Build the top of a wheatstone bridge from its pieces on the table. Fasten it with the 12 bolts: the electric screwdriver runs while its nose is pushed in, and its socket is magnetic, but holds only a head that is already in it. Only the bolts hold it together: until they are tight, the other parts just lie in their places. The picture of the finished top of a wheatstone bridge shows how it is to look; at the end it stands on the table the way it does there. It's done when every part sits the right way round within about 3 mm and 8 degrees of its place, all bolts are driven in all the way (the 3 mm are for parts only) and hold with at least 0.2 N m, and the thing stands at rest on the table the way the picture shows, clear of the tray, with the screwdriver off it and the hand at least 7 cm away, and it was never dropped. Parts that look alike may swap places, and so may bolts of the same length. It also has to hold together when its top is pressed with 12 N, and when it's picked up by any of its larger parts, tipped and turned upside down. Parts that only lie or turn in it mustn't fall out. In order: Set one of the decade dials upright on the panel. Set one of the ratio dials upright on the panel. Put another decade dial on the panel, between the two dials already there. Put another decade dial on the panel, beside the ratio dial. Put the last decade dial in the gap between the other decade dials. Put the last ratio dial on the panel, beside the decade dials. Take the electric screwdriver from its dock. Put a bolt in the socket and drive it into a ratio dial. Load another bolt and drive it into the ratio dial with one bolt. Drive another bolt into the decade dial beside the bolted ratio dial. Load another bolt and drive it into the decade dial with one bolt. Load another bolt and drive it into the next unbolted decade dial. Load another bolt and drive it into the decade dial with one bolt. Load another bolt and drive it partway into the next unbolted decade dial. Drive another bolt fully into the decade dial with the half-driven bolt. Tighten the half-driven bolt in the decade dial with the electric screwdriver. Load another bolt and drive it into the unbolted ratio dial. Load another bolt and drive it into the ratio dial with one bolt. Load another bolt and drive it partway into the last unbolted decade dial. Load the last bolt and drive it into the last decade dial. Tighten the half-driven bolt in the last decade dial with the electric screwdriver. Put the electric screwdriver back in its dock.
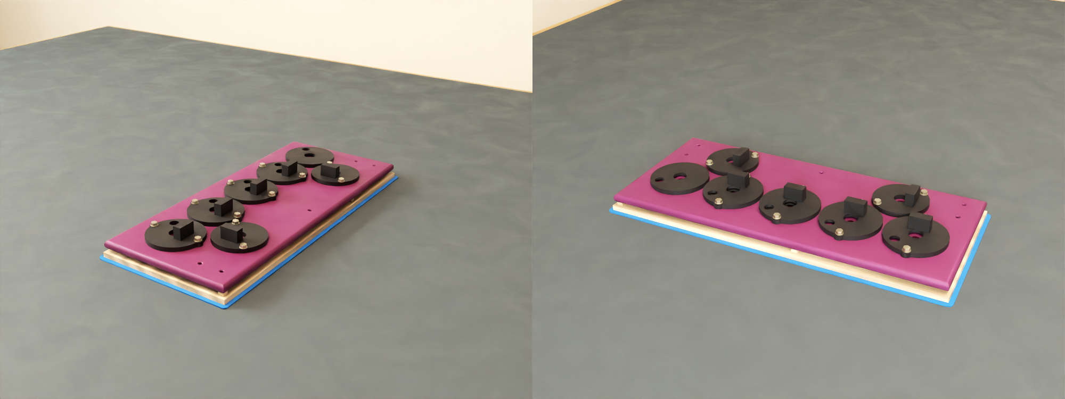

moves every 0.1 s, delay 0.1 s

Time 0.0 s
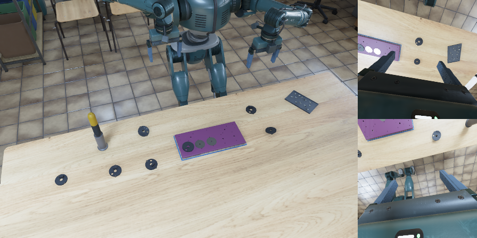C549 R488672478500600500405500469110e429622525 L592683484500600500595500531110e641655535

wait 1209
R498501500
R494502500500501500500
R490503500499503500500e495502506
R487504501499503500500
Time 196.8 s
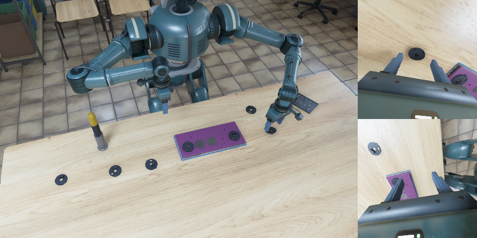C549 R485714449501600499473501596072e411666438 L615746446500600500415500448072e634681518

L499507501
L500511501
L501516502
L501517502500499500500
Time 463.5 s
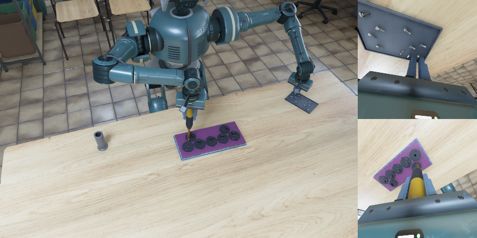C549 R514712429501600501401501512029e439648430 L664755512520596522426500567007e634666564

R500502501
R500501501
hold
hold
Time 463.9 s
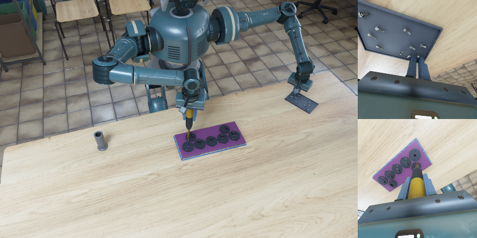C549 R513712429501600501401501512029e439649430 L664755512520596521426500567007e634666564

L500501500500500500493
hold
hold
hold
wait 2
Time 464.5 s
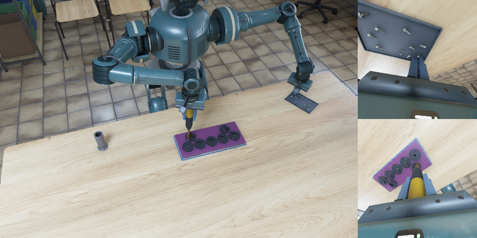C549 R513712429501600501401501512029e439649430 L664755512520596522426500567003e634666564

hold
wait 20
R501500500
R501498500
R501496500
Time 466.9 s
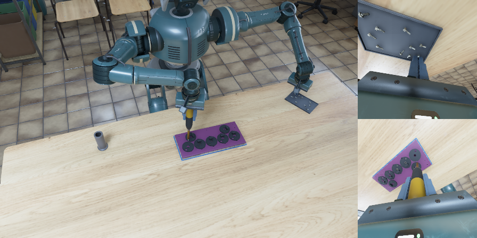C549 R513712429501600501401501512029e439649430 L664755512520596521426500567002e634666564

R501496499
R501498499
R501500499
R500502499
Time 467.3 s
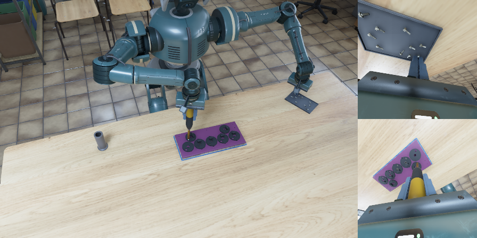C549 R514712429501600501401501512029e439649430 L664755512520596522426500567002e634666564

R500502500
R500502500
hold
hold
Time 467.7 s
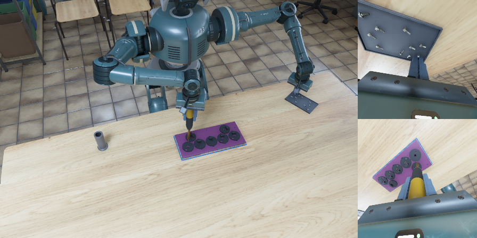C549 R514713429501600501401501512029e439649430 L664755512520596521426500567002e634666564

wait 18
L500500500
R500501500 L500497500
R500503500 L499493499499500501500
R500504500 L494489495498500502500
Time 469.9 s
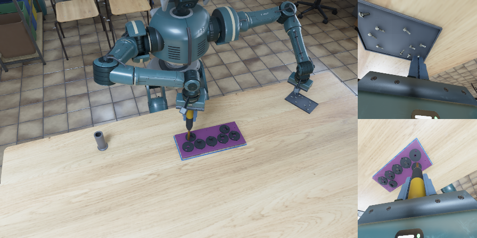C549 R514714429501600501401501512029e439649430 L664754512520596521426500567002e634666564

R500504500 L487488489497501504500
R500505500 L479490481495502507500
R500506500 L472493475494502509500
R500506500 L465496471493502510500
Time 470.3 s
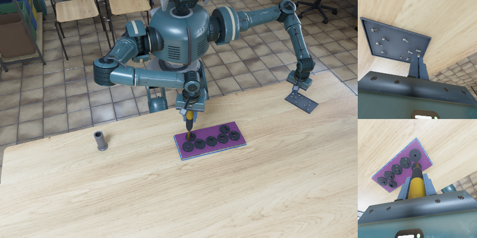C549 R514715429501600501401501512029e439650430 L657749506512598515427499569002e634665565

R500506500 L462498470491502510500
R500506500 L462497468491502510500
L463496467491502511500
L464495468491503511500
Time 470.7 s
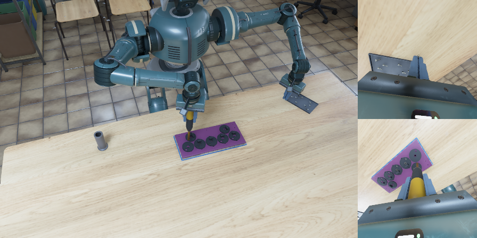C549 R514715429501600501401501512029e439650430 L641748493498600503430497571002e635667562

R499506500 L464495470490503510500
L464495471490502510500
L465495470491502510500
R500506500 L465496470491503510500
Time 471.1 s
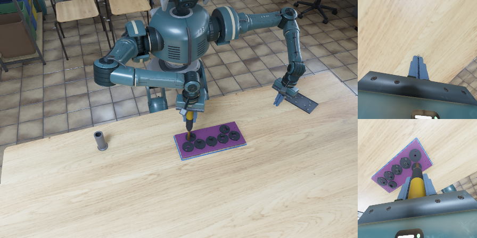C549 R514715429501600501401501512029e439650430 L625746479482598488433497574002e636671559

L465497471490503510500
R500507500 L464497471490502510500
L465497471491502509500
L468497474491502508500
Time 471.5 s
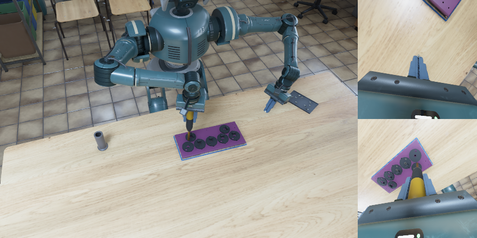C549 R514715429501600501401501512029e439650430 L609744467467591476437498577002e637676553

L473497478492501507500
L481497485495501505500e501504491
L488499491497501503500
R500506499
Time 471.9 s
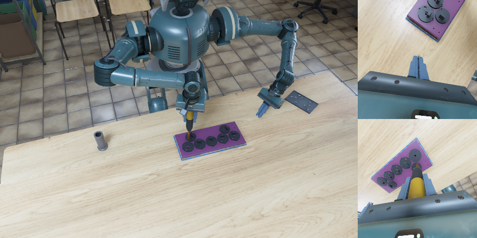C549 R514715429501600501401501512029e440651430 L599743458459585468439500579002e637681548

hold
hold
R500506500
L500500499
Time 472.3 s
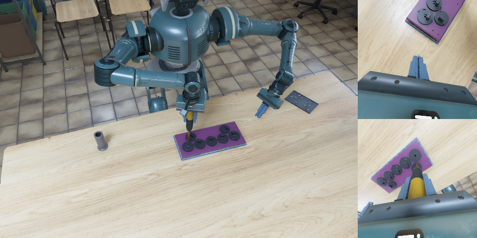C549 R514716429501600501401501512029e440651430 L598743458458585467439500579002e637681548

hold
hold
hold
hold
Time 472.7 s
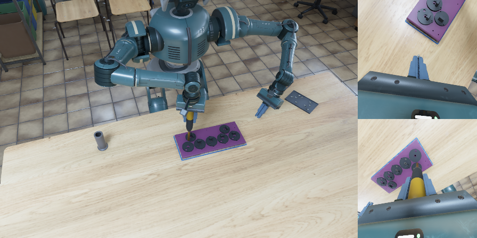C549 R514716429501600501401501512029e440651430 L598743458458585468439500579002e637681548

L500500500
hold
hold
hold
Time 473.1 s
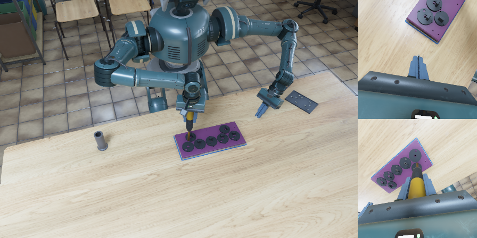C549 R514716429501600501401501512029e440651430 L598743458458585468439500579002e637681548

hold
hold
hold
hold
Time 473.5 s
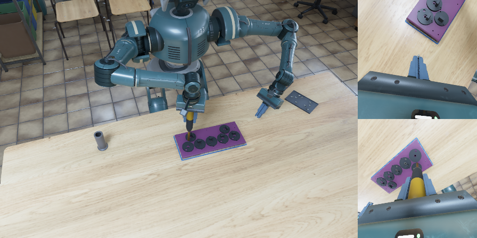C549 R514716429501600501401501512029e440651430 L598743458458585468439500579002e637681548

hold
hold
hold
hold
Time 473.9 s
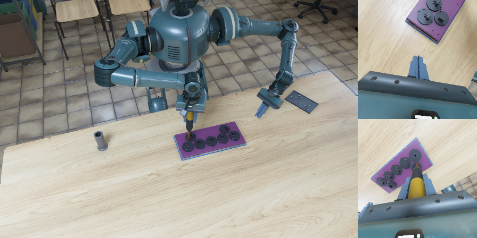C549 R514716429501600501401501512029e440651430 L598743458458585468439500579002e637681548

hold
hold
hold
hold
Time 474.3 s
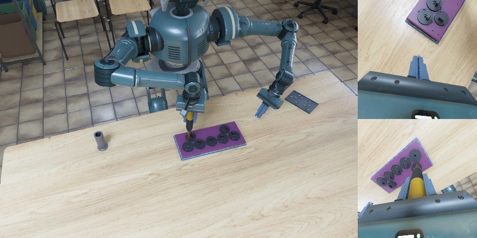C549 R514716429501600501401501512029e440651430 L598743458458585468439500579002e637681548

hold
hold
hold
hold
